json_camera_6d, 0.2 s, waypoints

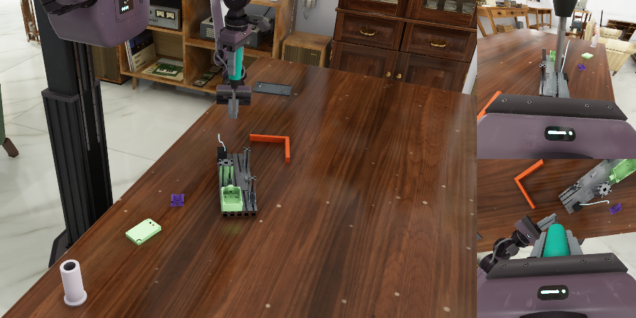R -10 -266 1476, -4 84 54, -42 47 -77, 36. L -17 -140 1568, -2 70 -71, -100 -4 -2, 2. Base. Camera 873, 4 -84 -54
{"right": {"position": [-0.010, -0.266, 1.476], "rotation": [0.905, 0.257, -0.339, -0.424, 0.472, -0.773], "gripper": 0.036}, "left": {"position": [-0.017, -0.140, 1.568], "rotation": [0.040, -0.712, -0.702, -0.999, -0.040, -0.017], "gripper": 0.002}, "base": [0.000, 0.000, 0.000]}

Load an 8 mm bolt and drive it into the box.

{"right": {"position": [-0.011, -0.266, 1.477], "rotation": [0.990, 0.105, -0.096, -0.137, 0.536, -0.833], "gripper": 0.026}, "left": {"position": [-0.018, -0.142, 1.568], "rotation": [0.039, -0.708, -0.705, -0.999, -0.039, -0.016], "gripper": 0.000}, "base": [0.000, 0.000, 0.000]}
